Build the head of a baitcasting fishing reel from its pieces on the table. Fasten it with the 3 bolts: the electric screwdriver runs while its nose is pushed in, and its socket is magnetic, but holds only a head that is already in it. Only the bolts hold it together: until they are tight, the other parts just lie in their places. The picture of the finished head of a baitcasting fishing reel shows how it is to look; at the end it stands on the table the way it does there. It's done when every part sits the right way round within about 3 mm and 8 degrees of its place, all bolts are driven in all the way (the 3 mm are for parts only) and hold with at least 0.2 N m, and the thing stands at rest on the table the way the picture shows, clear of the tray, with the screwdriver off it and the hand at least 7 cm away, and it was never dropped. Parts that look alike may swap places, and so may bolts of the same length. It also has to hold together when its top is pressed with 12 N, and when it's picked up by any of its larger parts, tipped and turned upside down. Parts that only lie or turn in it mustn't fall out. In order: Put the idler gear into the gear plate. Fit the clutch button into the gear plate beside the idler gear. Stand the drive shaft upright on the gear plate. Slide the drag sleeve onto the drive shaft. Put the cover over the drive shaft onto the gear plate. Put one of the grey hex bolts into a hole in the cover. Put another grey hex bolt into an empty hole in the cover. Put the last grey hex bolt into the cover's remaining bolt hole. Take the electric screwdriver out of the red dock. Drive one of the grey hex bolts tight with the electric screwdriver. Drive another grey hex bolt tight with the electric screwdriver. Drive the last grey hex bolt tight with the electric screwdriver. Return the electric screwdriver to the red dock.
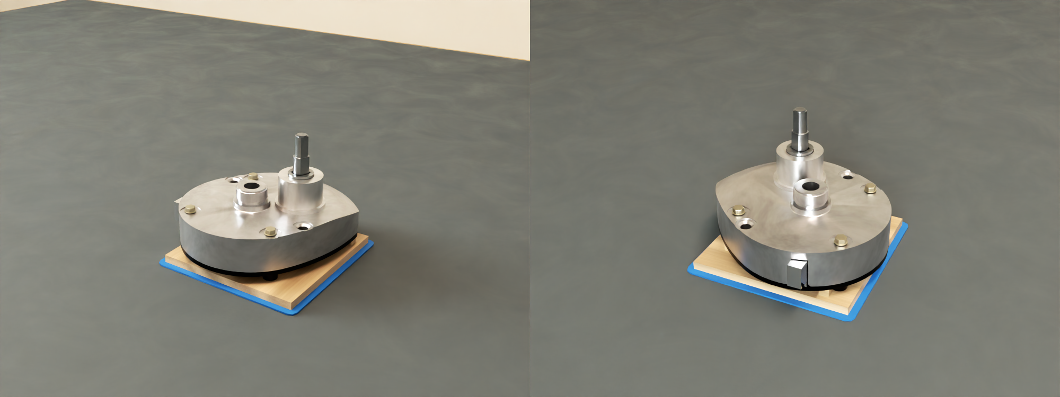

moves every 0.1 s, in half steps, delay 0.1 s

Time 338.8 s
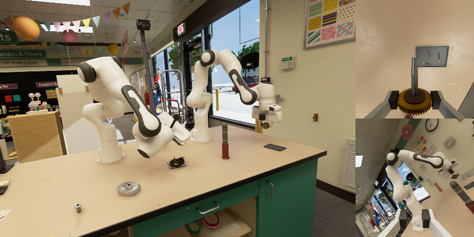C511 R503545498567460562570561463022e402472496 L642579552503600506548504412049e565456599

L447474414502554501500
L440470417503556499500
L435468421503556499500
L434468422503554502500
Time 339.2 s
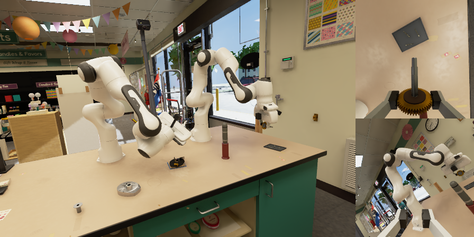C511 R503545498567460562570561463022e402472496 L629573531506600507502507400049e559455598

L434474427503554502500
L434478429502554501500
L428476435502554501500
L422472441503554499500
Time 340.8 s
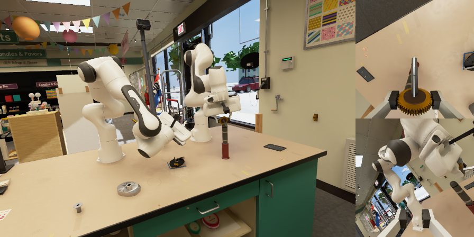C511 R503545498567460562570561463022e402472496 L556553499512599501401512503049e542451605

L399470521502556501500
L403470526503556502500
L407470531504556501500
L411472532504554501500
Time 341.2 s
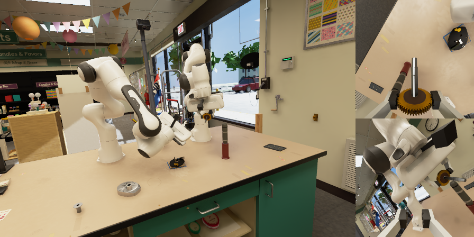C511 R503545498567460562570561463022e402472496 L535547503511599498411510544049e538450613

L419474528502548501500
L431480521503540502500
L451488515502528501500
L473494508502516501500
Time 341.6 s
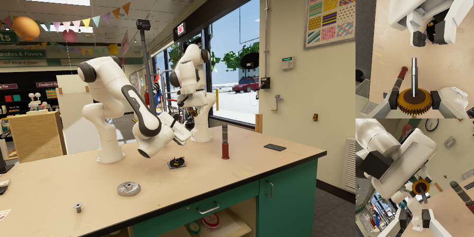C511 R503545498567460562570561463022e402472496 L517542509510599496432509573049e537451621

L489498502502508501500
L497500501
hold
hold
hold
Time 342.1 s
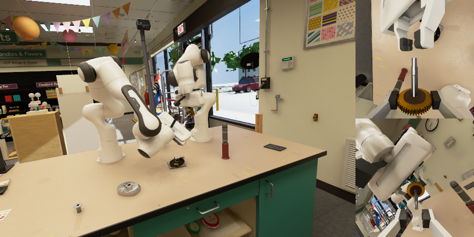C511 R503545498567460562570561463022e402472496 L516542509509600497435508576049e537451621

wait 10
R504500505
R509502511
R517500518500498500500
R520496521
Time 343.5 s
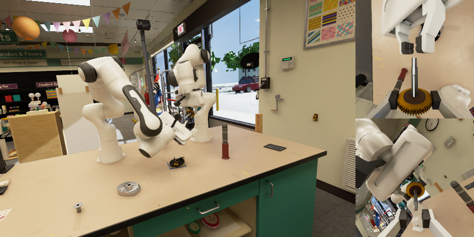C511 R505546500567460563571561463022e403472496 L516542509509600497435508576049e537451621

R520490523
R520488523502500501500
R522488522
R519490518
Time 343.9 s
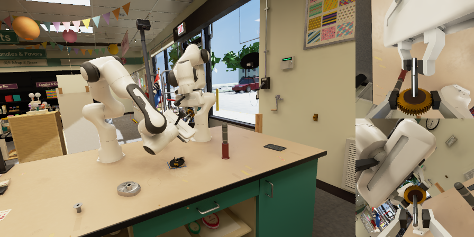C511 R509544504567460563571561464022e404471497 L516542509509600497435508576049e537451621

R516492513
R510496507
R505498503
hold
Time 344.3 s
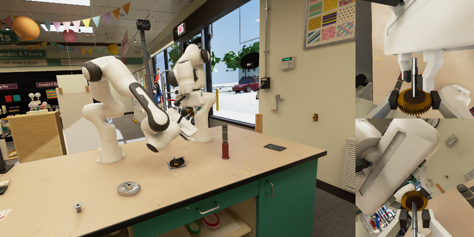C511 R512542507567460562571561464022e405471499 L516542509509600497435508576049e537451621

R500500500500500500478
hold
R500500500
hold
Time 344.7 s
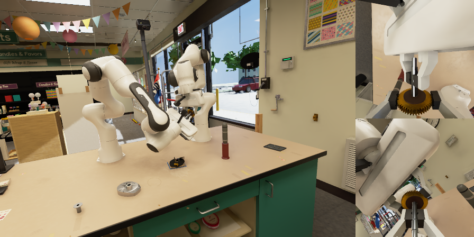C511 R512542507567460563571561464007e405471499 L516542509509600497435508576049e537451621

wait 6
L500500500500500500515
L500500500500500500514
hold
hold
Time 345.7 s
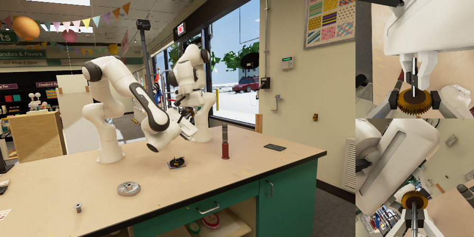C511 R512542507567460562570561464007e405471499 L516542509509600497435508576062e537451621

hold
hold
L500496500
L499486502
L498472503
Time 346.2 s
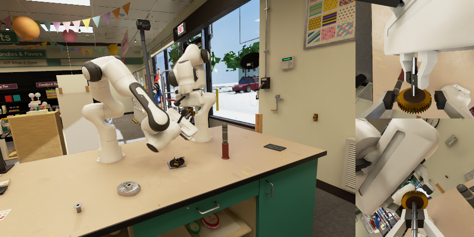C511 R512542507567460562570561464007e405471499 L516541509509600497435508576063e537451621

L495458504
L493452503
L496456502
L499468502
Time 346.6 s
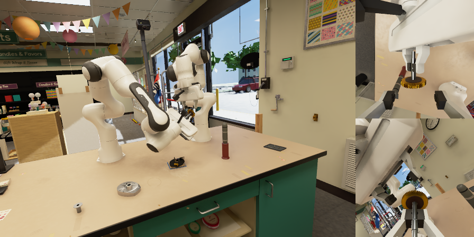C511 R512542507567460562571561464007e405471499 L515531510509600497435508576063e537451625

L500482500
hold
hold
hold
hold
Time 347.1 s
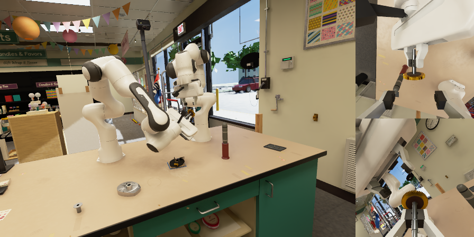C511 R512542507567460562570561464007e405471499 L515529510509600497435508576063e537451626

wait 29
R499500502497498501500 L508500503
R497504501492496502500 L519500508
R493512500482494502500 L538500516
R487520498473490504500 L557500526
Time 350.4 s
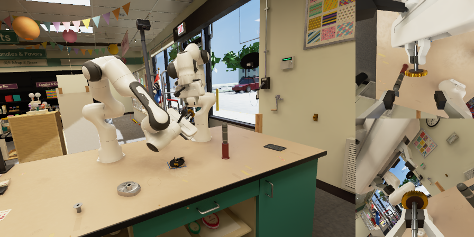C511 R512543507566463565571560463007e405471499 L518529511509600497435508576063e537451627

R483530501463484504500 L571498533
R479538503454480508500 L576496537
R476544501448478509500 L565496532
R475544498447478508500 L546498521
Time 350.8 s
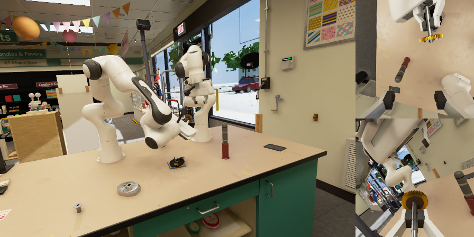C511 R507551507557491582574549454007e405468503 L534529519509600497435508576063e539453638

R475544498447478508500 L525502512
R478542500446478509500 L511502505
R478542500446478509500
R477542499446478509500
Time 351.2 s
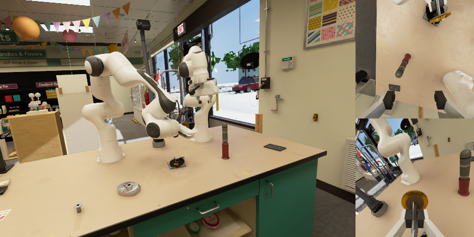C511 R502561507542527586580534450007e405465509 L537529521509600497435508576063e539454640

R475542498446478509500
R476542496446478509500
R476544496447478510500
R476544496446478509500
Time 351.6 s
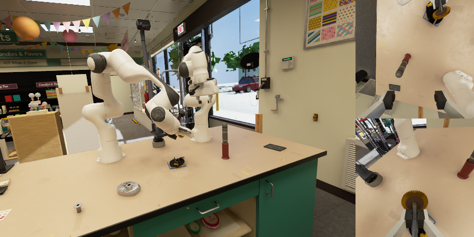C511 R497569506528557577585522452007e405462514 L537529521509600497435508576063e539454640

R476542496446478509500
R476540496446478509500
R474540495446478509500
R472542496446478509500
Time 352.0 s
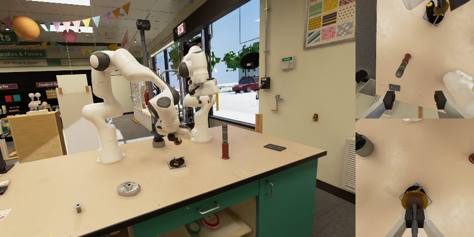C511 R491579504511587548592509462007e405458523 L537529521509600497435508576063e539454640

R473544497446478509500
R476544496447480508500
R481546497455482506500
R484548499463486504500
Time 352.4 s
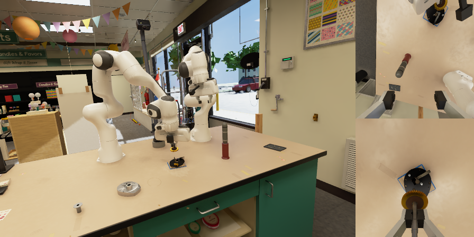C511 R486589503501599514597502474007e407458527 L537529521509600497435508576063e539454640

R487548501475490505500
R493544503486494503500
R496536502
R496524502498500499500
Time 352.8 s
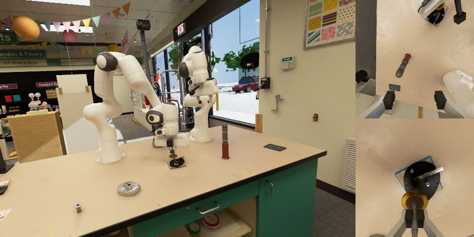C511 R484598503499600502598502479007e412461525 L537529521509600497435508576063e539454640

R497512501
R498506499
hold
hold
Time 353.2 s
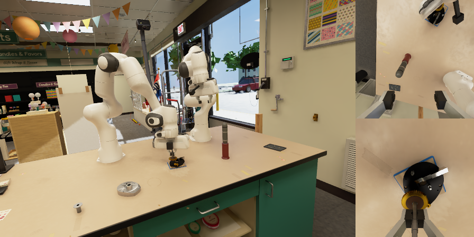C511 R484600503499600501598501479007e413462524 L537529521509600497435508576063e539454640

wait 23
R500504500500498500500
R500510500
R500516500500498500500
R500516500
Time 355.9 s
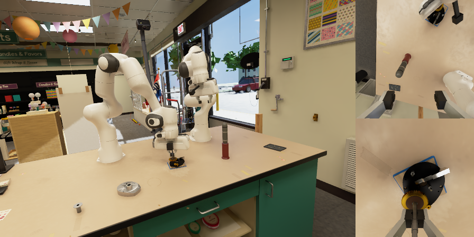C511 R484602503499600501598501480007e415463523 L537529521509600497435508576063e539454640

R502514501
R502512501
R502510501
R500506500
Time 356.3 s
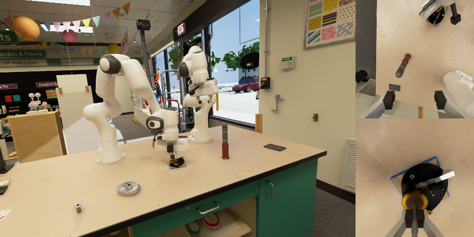C511 R484605503499600501598501481007e417465522 L537529521509600497435508576063e539454640

R500502500
R500502500
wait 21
R499500502
hold
R502500501
R504500501
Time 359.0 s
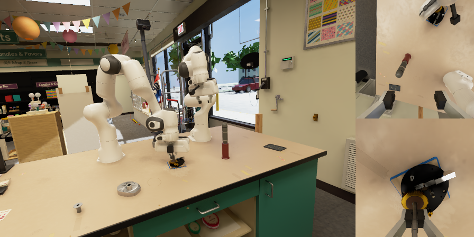C511 R484605503499600501598501480007e417465522 L537529521509600497435508576063e539454640

hold
R504500498
hold
R502500497
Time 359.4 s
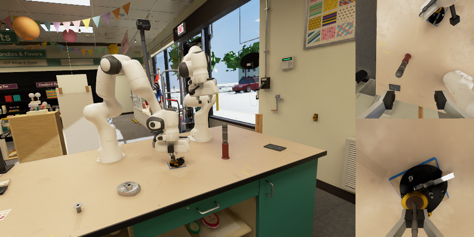C511 R485605503499600501598501481007e417465521 L537529521509600497435508576063e539454640

R501500496
hold
R501500498498504499500
hold
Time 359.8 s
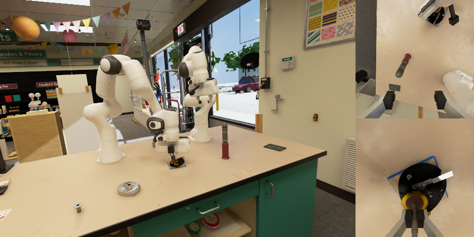C511 R485605502499600501598501481007e417465521 L537529521509600497435508576063e539454640

R499500497500494500500
R498500499500488500500
hold
R502500501500500500500
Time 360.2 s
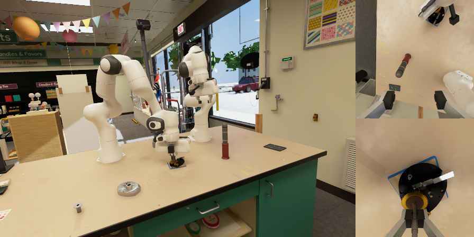C511 R485605502500600501599501484007e417465521 L537529521509600497435508576063e539454640

R502500501500508500500
R500500500500508500500
R500500500500502500500
R500502500500498500500
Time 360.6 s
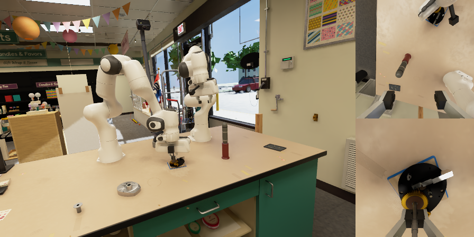C511 R485605502499600501598501480007e417465521 L537529521509600497435508576063e539454640

hold
R500500500
hold
hold
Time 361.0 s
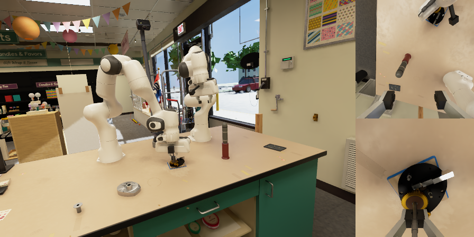C511 R485605502499600501598501481007e418465521 L537529521509600497435508576063e539454640

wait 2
R500500500
R500502500
hold
R500502500
hold
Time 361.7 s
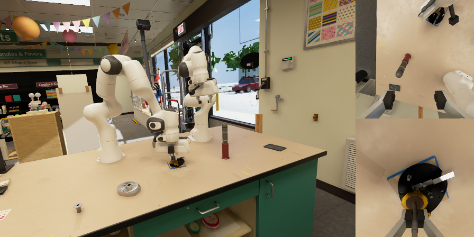C511 R485605502499600501598501481007e418465521 L537529521509600497435508576063e539454640

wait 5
R500500500500500500515
hold
hold
hold
R500496500
R500484500
